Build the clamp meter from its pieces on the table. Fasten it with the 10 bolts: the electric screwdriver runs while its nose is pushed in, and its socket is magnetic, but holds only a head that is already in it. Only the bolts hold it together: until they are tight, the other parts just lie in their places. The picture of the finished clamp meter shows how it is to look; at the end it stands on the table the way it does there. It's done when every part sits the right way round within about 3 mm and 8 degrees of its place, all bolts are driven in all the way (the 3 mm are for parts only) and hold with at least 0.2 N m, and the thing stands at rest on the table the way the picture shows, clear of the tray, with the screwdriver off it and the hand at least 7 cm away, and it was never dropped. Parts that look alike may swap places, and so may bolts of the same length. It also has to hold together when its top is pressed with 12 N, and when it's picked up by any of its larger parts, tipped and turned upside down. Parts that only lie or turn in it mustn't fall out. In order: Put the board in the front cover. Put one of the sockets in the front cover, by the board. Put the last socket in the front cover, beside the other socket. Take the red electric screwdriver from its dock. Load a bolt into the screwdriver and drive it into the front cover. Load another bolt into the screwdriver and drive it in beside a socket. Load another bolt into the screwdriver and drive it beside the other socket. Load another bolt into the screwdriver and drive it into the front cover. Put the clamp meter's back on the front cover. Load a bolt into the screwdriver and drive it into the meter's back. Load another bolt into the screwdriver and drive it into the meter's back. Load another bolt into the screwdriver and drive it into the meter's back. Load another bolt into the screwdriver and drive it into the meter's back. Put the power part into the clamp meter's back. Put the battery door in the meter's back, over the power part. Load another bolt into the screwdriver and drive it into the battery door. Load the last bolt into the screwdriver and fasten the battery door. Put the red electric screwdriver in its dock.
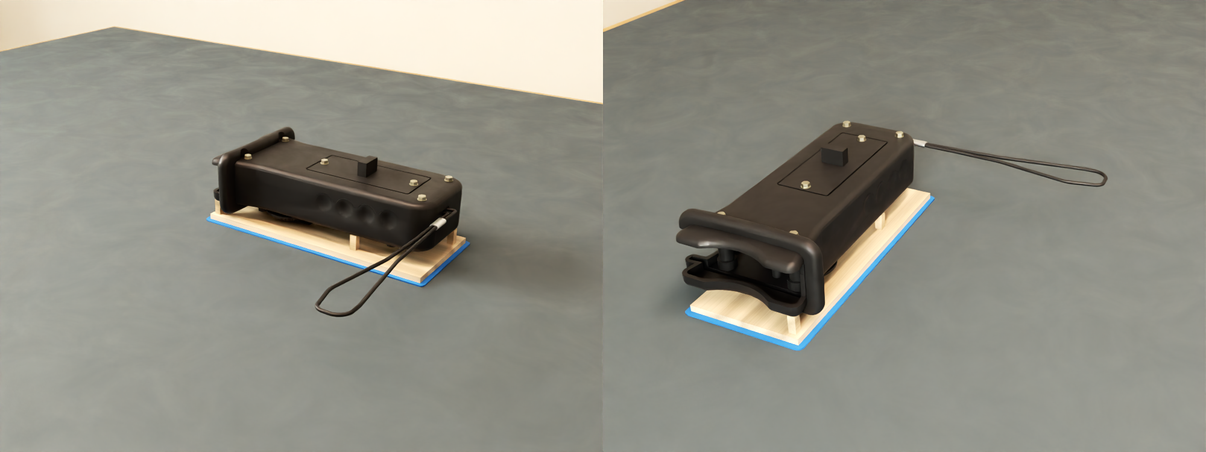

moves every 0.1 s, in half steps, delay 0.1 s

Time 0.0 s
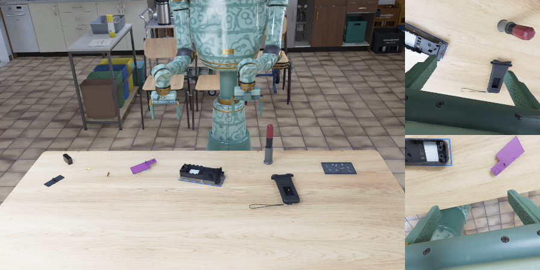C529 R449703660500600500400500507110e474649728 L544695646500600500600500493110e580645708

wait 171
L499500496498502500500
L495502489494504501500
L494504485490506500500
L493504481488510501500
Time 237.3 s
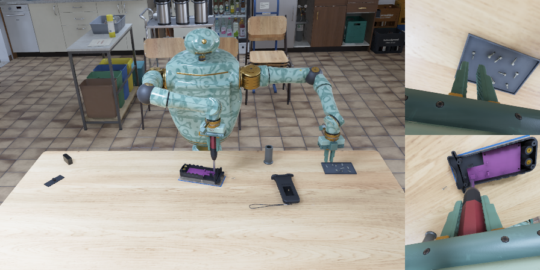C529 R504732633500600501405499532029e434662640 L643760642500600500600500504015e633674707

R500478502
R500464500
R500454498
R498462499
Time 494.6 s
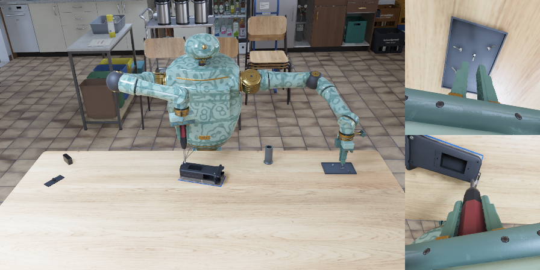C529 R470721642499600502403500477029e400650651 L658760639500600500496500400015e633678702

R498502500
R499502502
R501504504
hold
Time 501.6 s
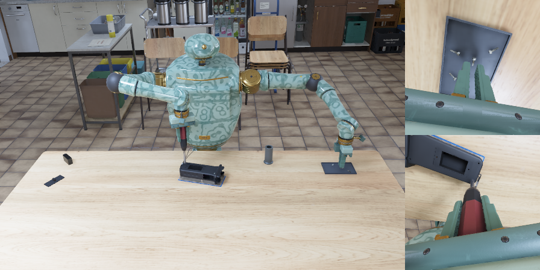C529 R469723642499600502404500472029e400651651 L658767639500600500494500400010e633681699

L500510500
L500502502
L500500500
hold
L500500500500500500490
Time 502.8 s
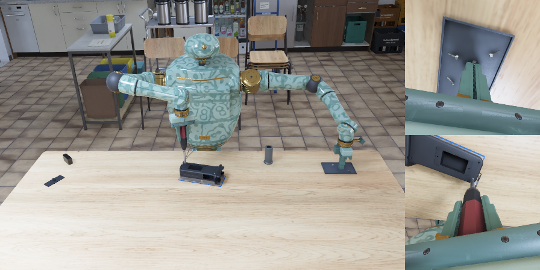C529 R470722642499600502404500472029e400651651 L658769639500600500494500400002e633681699

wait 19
L498494500
L498488500
L494476501500504502500
L486464503501510504500
L467460500502524510500
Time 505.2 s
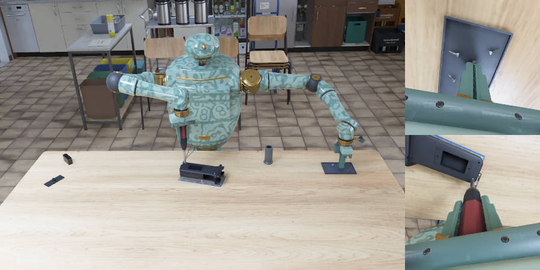C529 R470722642499600502404500472029e400651651 L657765639499600500492500400002e633679701

L443460493502542518500
L416468492502558524500
L397478492499568529500
L390482490496572534500
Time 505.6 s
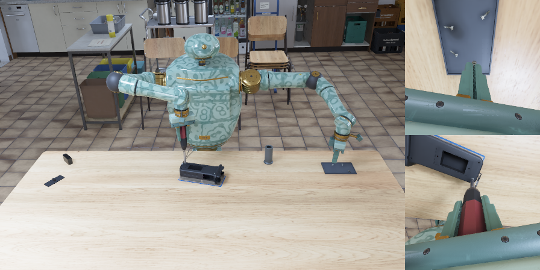C529 R470722642499600502404500472029e400651651 L642757638486599504457498410002e633678701

L392482487493572537500
L391482486489572540500
L390484488485572541500
R500492502 L393486491479570540500
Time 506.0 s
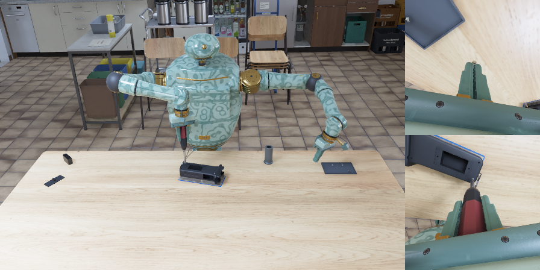C529 R470722642499600502404500472029e400651651 L619753635464592512420475446002e632681697

R500486502 L396488495473566542500
R502474501 L394492495470564545500
R504462501 L387496491468564545500
R517454496 L386496489464560546500
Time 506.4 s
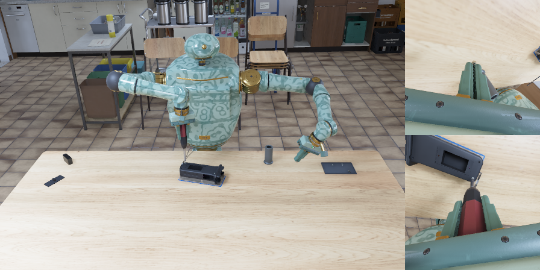C529 R470718642499600502404500472029e400648652 L595751634444581518418443498002e631686692

R537452491 L390492488460556547500
R559458481 L394492489456552548500e487528462
R578468473 L395494491455550550500
R587480470 L396496488452546549500
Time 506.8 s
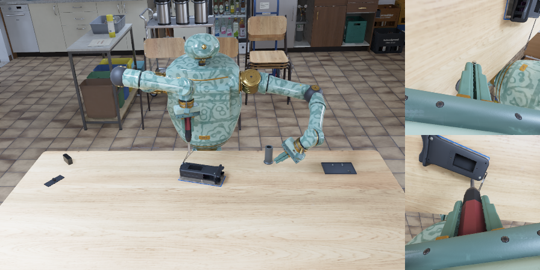C529 R480709639499600502404500472029e412644649 L571750632427564524452427548002e628693684

R592488473 L398496488450542549500
R595496477 L400498488446536550500
R598500478 L398504488445532551500
R593508477 L400506488445528551500
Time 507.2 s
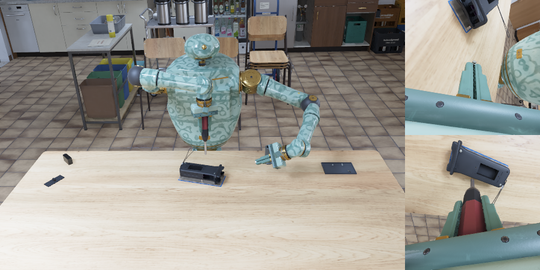C529 R498707634499600503404500472029e428644646 L551750630416546528494440579002e623701677

R586514475 L404504487445524551500
R570520476 L411504489448518548500
R551522483 L421506491454512540500
R531518490 L443508495467508527500
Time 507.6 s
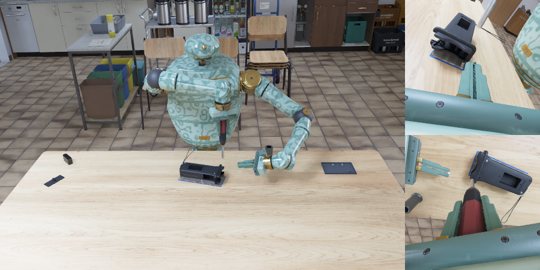C529 R518711628499600503404500472029e450649645 L528751627408522531529485595002e611718669

R513512495 L467504500481504515500
hold
L496500501
hold
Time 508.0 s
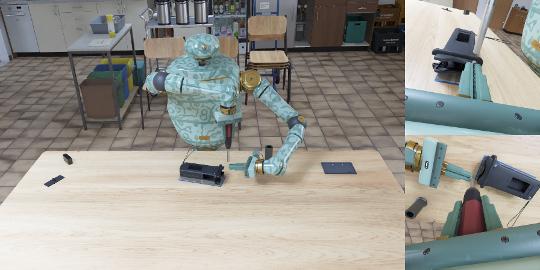C529 R521714626499600502404500472029e452651645 L522752626407516532532500595002e608720669

L500500502500500500500
L500498502
hold
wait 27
R502500501
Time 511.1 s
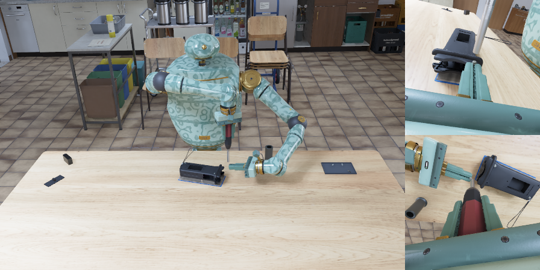C529 R521714626499600502404500472029e452651645 L522752626406516531532500595002e608720669

R507502502
R507508502
R500512502
R499512502
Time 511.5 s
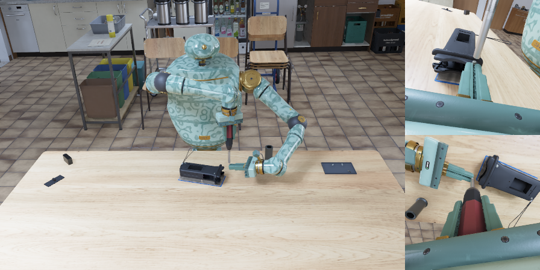C529 R522716626499600502404500472029e453652645 L522752626406516531532500595002e608720669

R500510500
R500506500
R500506500
R500506500
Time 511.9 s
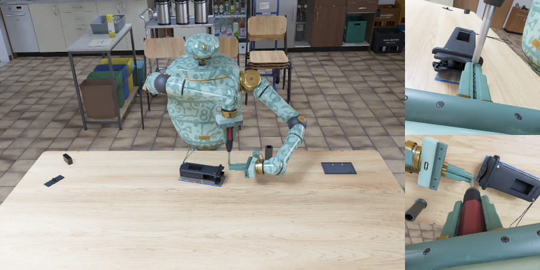C529 R522718626499600502404500472029e453653644 L522753626407517531532500595002e608720669

R500506500
R500508500
R500508500
R500508500
